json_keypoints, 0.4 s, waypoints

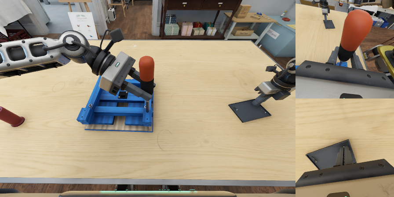R 432 -515 15, 0 0 -100, 11 -99 0, 2. L 336 -3 209, -23 -85 -48, -97 26 1, 36. Base. Head 0 52. Camera 115 0 454, 61 0 -79, 0 -100 0
{"right": {"points": [432.9, -515.3, 135.4, 431.2, -504.4, 15.4, 433.6, -526.0, 15.4]}, "left": {"points": [363.1, 98.5, 266.6, 308.7, 4.1, 209.0, 362.7, -10.2, 208.6]}, "base": [0.0, 0.0, 0.000], "head": [0.001, 0.909]}

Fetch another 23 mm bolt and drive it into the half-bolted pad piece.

{"right": {"points": [433.5, -516.1, 151.0, 432.1, -505.9, 31.0, 434.3, -526.0, 31.0]}, "left": {"points": [363.1, 98.3, 265.9, 313.2, 2.7, 208.3, 357.9, -9.2, 208.0]}}
